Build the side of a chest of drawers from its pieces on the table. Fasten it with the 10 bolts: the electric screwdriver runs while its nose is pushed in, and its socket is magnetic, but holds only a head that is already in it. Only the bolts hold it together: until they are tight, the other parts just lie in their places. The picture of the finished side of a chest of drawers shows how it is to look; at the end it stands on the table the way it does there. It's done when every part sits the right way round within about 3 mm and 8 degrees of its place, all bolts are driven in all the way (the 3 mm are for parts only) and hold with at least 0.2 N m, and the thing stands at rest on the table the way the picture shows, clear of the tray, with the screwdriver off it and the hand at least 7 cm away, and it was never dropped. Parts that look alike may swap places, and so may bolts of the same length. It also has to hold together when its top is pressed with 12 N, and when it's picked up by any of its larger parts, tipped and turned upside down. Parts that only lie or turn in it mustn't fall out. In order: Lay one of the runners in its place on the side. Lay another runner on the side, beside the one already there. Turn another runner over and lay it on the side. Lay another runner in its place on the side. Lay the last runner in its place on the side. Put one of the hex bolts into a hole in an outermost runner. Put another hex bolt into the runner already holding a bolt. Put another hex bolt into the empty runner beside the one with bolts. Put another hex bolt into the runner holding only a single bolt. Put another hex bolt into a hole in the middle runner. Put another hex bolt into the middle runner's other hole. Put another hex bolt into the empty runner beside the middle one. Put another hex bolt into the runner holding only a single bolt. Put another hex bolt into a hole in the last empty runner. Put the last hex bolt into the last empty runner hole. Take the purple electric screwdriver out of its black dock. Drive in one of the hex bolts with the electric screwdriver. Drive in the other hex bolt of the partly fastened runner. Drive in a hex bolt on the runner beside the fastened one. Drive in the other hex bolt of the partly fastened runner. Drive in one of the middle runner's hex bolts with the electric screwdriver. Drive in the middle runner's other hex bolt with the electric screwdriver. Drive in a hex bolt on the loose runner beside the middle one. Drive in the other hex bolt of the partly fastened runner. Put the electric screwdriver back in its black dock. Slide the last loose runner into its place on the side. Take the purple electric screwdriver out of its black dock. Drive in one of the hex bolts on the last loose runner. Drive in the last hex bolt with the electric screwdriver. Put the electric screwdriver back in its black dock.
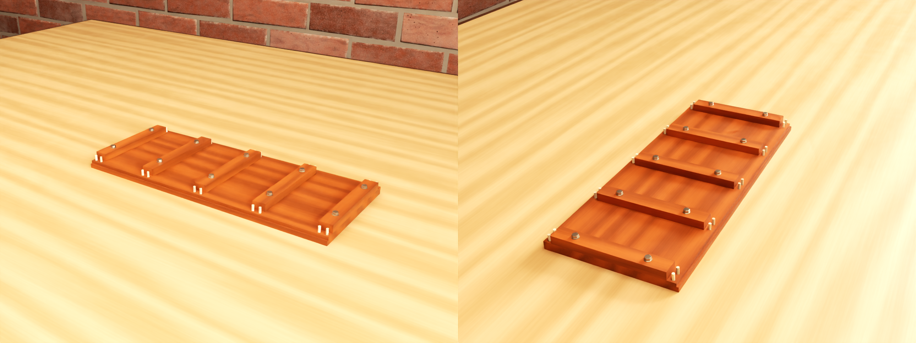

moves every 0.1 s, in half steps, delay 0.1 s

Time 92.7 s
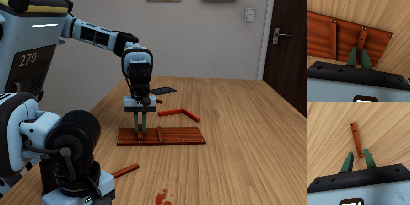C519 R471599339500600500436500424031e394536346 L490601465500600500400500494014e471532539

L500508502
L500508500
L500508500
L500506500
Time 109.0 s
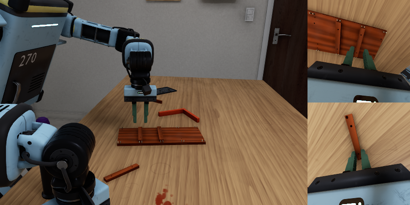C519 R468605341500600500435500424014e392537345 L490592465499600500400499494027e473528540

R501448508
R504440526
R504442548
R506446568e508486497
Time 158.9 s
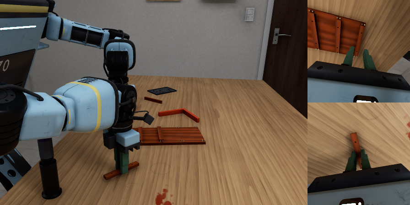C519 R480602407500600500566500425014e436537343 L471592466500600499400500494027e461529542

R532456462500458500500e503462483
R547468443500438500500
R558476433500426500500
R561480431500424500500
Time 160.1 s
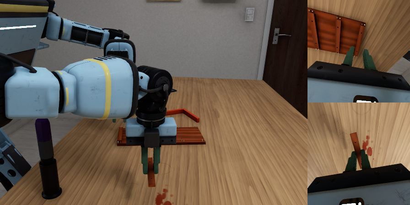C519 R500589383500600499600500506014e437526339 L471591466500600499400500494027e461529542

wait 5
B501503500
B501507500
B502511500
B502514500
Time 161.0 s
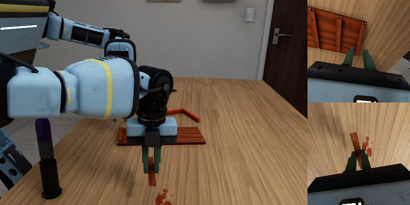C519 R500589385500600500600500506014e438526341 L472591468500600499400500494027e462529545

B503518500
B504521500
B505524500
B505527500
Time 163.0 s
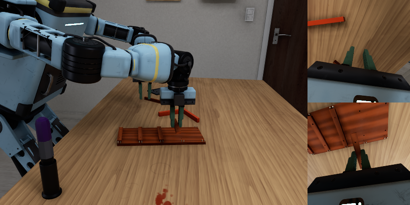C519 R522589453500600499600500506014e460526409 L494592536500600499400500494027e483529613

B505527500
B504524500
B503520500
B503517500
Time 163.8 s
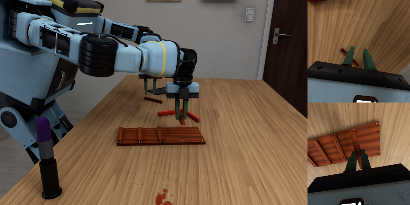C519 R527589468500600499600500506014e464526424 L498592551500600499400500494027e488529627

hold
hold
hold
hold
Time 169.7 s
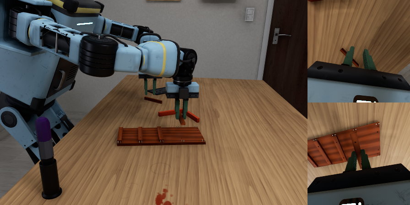C519 R527589468500600499600500506014e464526424 L498592551500600499400500494027e488529628

R500536498 L500502522500472500500
R502548498 L501504540500450500494
R500546498 L501504555500434500500
R500536498 L501506563500426500500
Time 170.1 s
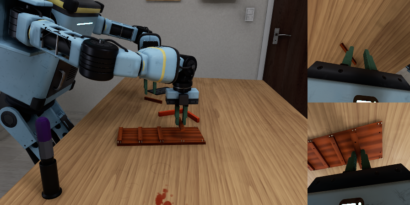C519 R527598467500600499600500506014e464531425 L498592557500600499405500467024e484530635

R500520500 L500506561500428500500
L499506553500436500500
R500502500 L500514536500454500500
L499528520500474500500
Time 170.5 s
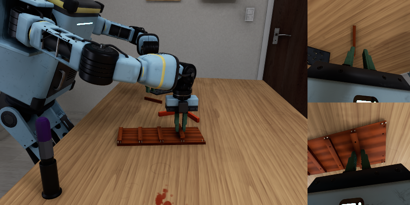C519 R527601467500600499600500506014e464532425 L498593569501600499433500426024e477531644

L499530508e496506501
L500524502
L502512500500500500500
hold
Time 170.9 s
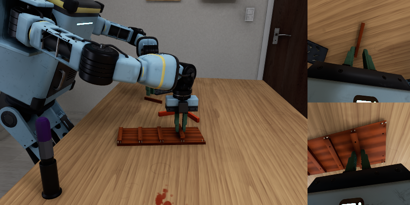C519 R527601467500600499600500506014e464532425 L498599571501600499438500421024e476532645

hold
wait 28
R500502500
R500506500
R498508500
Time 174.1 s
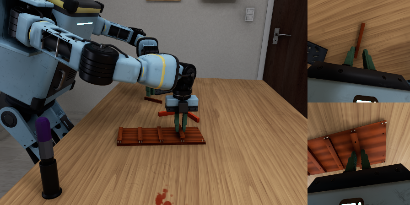C519 R527602467500600499600500506014e464532426 L498599571500600499438499421024e476532645

R498508500
hold
R500506500
R500508500
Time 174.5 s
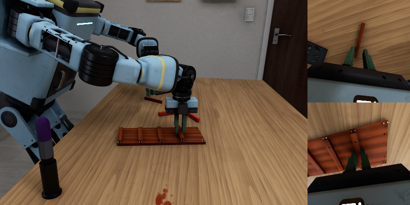C519 R526603467500600499600500506014e464533426 L498599571500600499438499421024e476532645

R500508500
R500504500
hold
R500502500
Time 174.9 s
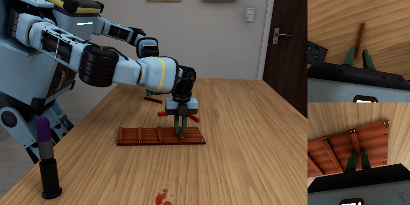C519 R527604467500600500600500506014e464533426 L498599571500600499438499421024e476532645

hold
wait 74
R500502500500500502515
R500502500500500502513
hold
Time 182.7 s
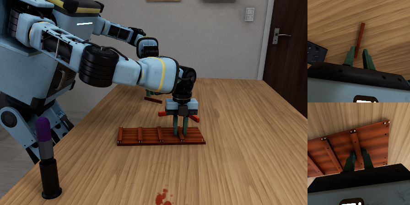C519 R526605467499600500600501506027e464533426 L498599571500600499438499421024e476532645

hold
R500498500 L498502500
R500494500 L495504505
R500488500 L490508510
R500470500 L484516515502498500500
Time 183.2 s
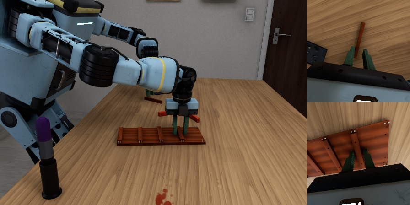C519 R527604467499600500600501506027e464533426 L498600572500600499438500421024e475533646

R500452500 L483526519
R500446500 L486526515
R500454500e503472491 L493524505
R500472500 L500516500
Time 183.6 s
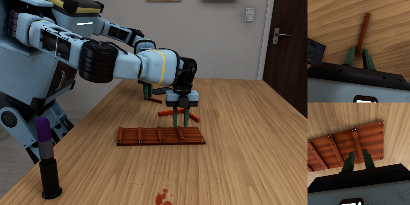C519 R526594467499600500600501506027e464528424 L495604575501600500439500421024e473535647

R500488498 L500508500
R500498500 L500504500
hold
hold
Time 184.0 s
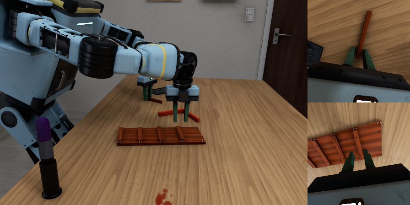C519 R526592467499600500600501506027e464527424 L495606575500600500439500421024e473535647

L500498498500500500476
hold
L500500500
hold
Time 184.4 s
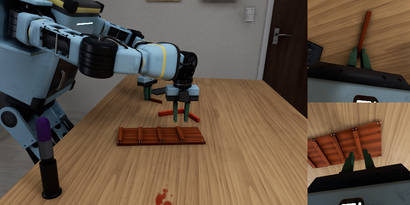C519 R526592467499600500600501506027e464527424 L495606575500600500439500421008e473535647

hold
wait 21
L500496500
L500490500
R498498502 L500474498498500500500
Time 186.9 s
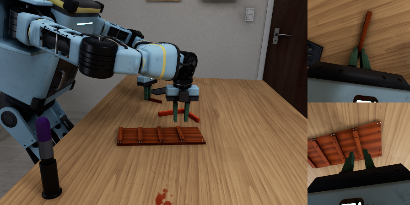C519 R526592467499600500600501506027e464527424 L495605575500600500439500421009e473535647

R497496505502496500500 L499454496
R491486520510490496500 L500440486495498507500
R480472540519480495500 L500436465488494514500
R471458558527470493505 L500438443480490524500
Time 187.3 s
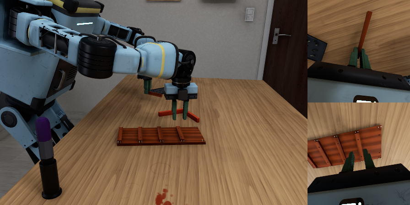C519 R524588472501600507599498514027e462527422 L495594571496600495441494420009e475531647

R465448569533464490500 L499440425473486531500e527490471
R461444578534462488500 L500440417470486538500
R459442580536462486500 L501438413470486540500
R459440578535462482500 L501438411470486540500
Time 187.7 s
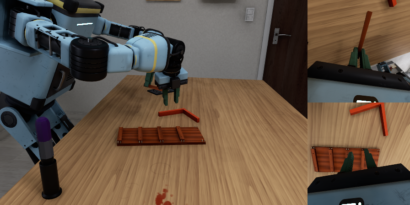C519 R516576488505595532591483538032e458528417 L494581554472592474455463419009e481530640

R459438578535462478500e483504483 L501438411472486539500
R461438578536464475500 L502436415475486541500
R463440579536466475500 L502436416475486541500
R464446573532470476500 L502444427478490536500
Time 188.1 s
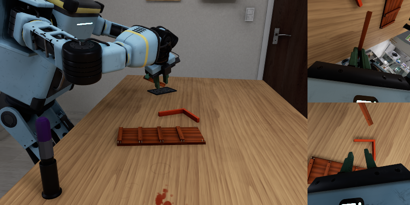C519 R508563505509582557573456553032e455530414 L495567536450573454479438425009e486534629

R468454564527474477500 L503458445482494527500
R479472552519482482500 L500474467491496516500
R491498542512490490500 L500490486495496507500
R500514533
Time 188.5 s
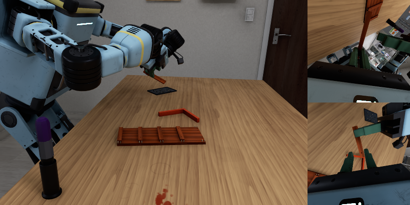C519 R503557517510571569558439554032e456533416 L495560527442561446490429430009e487536623

R501516520e508504511
R502510510
L500500500
hold
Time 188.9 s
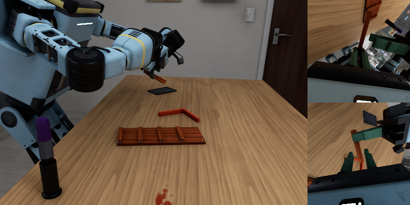C519 R504560519510571570558439554032e457534417 L495561527443561446491429430009e487536623

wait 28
R501504504
R501508508
R502514512
R503516516
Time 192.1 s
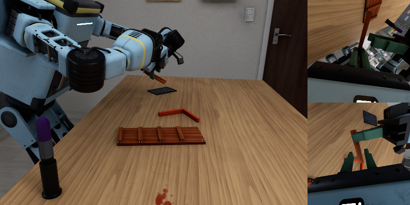C519 R504561521510571570558439554032e457535418 L495561527443561446491429430009e487536623

R500514514
R501510508
hold
hold
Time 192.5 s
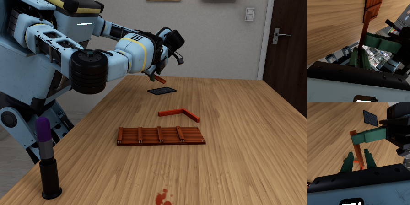C519 R504563523510571570558439554032e458536420 L495561527443561446491429430009e487536623

R500500500500498500468
hold
hold
hold
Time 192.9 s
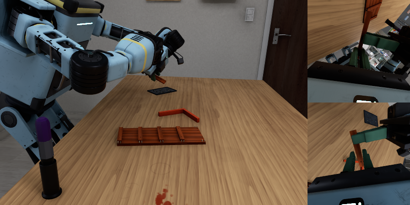C519 R504563523509571570558439554014e458536420 L495561527443561446491429430009e487536623

hold
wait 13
L500500500500500500516
hold
hold
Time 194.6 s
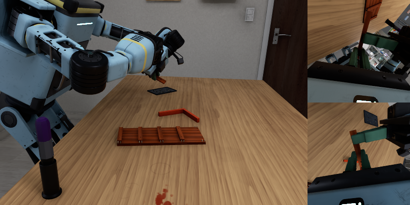C519 R504563523509571570558439554014e458536420 L495561527443561446491429430023e487536623

hold
R498502498 L502498502
R493508493 L507492507
R491514485498502502500 L515484514
R498522474495506505500 L524476522
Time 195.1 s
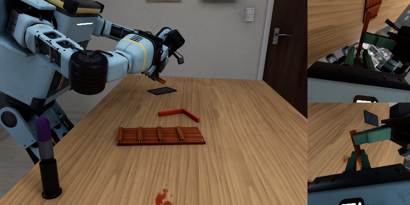C519 R503565522509571570558439554014e457537419 L496559528443561446491429430025e487535624

R513530459488510510500 L526472524
R539536441479518518500 L519480517
R557540429474526525500 L509492507
R566544424470530525500 L502498502
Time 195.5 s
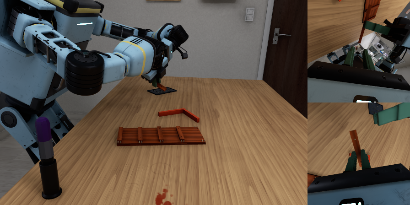C519 R508571512509579560569452554014e457535418 L500555533443561446491429430025e488532625

R568544421468532524500e525474518 L500500500
R569542419467534522500
R569542417467534520500
R567542417466534516500
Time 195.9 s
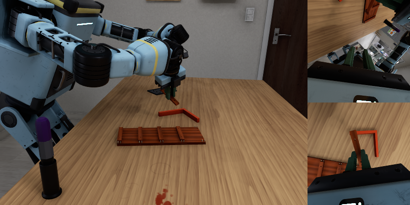C519 R523581494505592539587477543014e463530423 L500555533443561446491429430025e488532625

R565540420466536514500
R567540419466538512500
R566540422465536510500
R559540431468532505500
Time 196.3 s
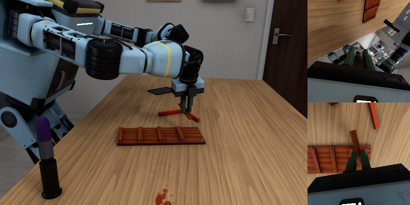C519 R537589477501599515598496521014e470528434 L500555533443561446491429430025e488532625

R546538447476524502500
R525540467486514500500
R510538486494506499500
R504530497
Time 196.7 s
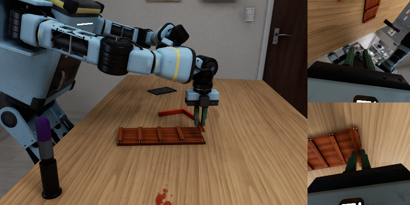C519 R544598467499600500600501506014e473530442 L501555533443561446491429430025e488532625

R502518502
hold
hold
hold
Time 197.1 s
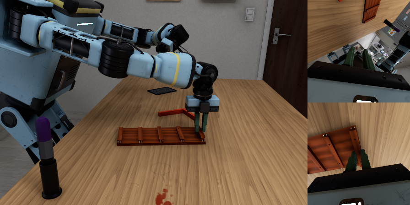C519 R545601467500600500600500506014e473531443 L500555533443561446491429430025e488532625

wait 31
R500502500
R500504500
R500506502e503496508
R500508502
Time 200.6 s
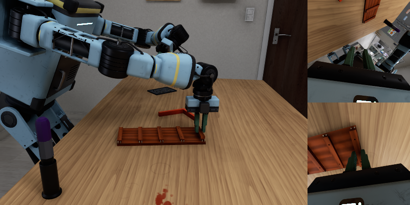C519 R545602467500600500600500506014e473531444 L500555533443561446491429430025e488532625

R502506502
R500508500
R500504500
R500506500
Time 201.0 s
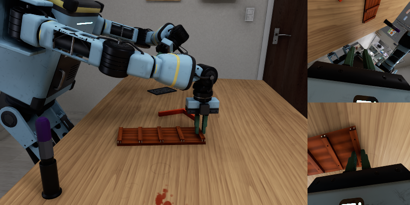C519 R545603467500600500600500506014e473531445 L500555533443561446491429430025e488532625

R500506500
hold
R500504500
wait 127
R500504500500500500515
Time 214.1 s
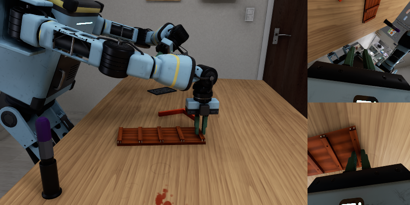C519 R545604467500600500600500506014e473532445 L500555533443561446491429430025e488532625

R500504500500500500513
hold
hold
R500498500 L501500504
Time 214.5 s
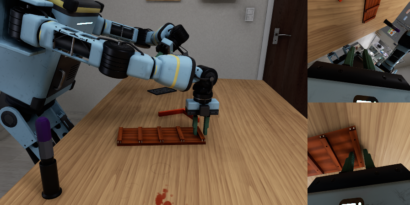C519 R545604467500600500600500506027e473532445 L500555533443561446491429430025e488532625

R500490500 L500504510502502498500
R500474500 L502510526503504491500
R502452500 L505518552505508483500
R502442500 L507528578508510476485
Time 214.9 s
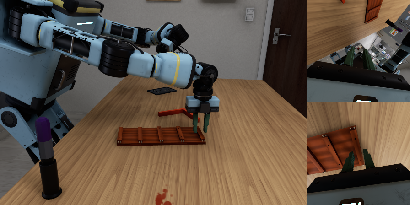C519 R545599467500600500600500506027e473529443 L501557538445566449484431429025e486531629

R500454500 L510534594509512472500
R498474500 L511538600511514470500
R498490500 L511538602511516470500
L511538602513518469500
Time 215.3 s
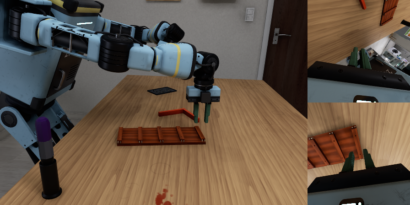C519 R545592467500600500600500506027e473526441 L503565559457580459463442427009e479529642

L512538604513518471500
L512536604513518471500
L512536604515518471500
L512534604516518473500
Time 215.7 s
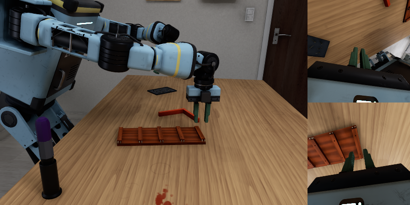C519 R545592467500600500600500506027e473526441 L506573582471592472442460429009e470526654

L514536603516518475500e455480546
L513536601518520475500
L513534601518520475500
R502498500 L513532601518518477500
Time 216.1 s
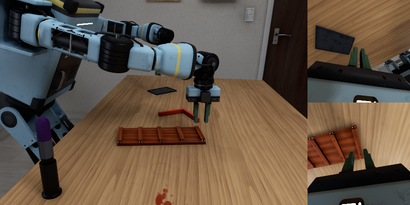C519 R545592467500600500600500506027e473527441 L509580604487598487427481435009e460523663

L510532596519518479500
L510530580515516481500
L505528554510510488500
L503524530507506493500
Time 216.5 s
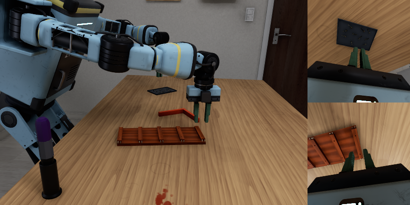C519 R545592467500600500600500506027e473527441 L511587620499600498418498442009e452521668

L502522512
L501516504
L500508500
hold
